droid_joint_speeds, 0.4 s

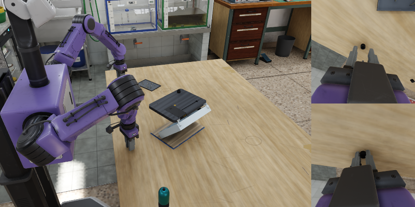R joints 118 -3 50 109 -56 -52 84, 350 37 16, 0 0 -100, 39 -92 0, 18. L joints 145 41 -37 86 6 -51 -8, 372 636 63, 0 0 -100, 44 -90 0, 34. Torso joints 683. Base. Camera 292 -844 827, 17 82 -55, 98 -22 -1

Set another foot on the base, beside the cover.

[0.05, 0.03, 0.03, 0.03, 0.04, -0.03, -0.01, 0.87, 0.00, 0.00, 0.00, 0.00, 0.00, 0.00, 0.00, 0.64, 0.000, 0.000, 0.000, 0.000]
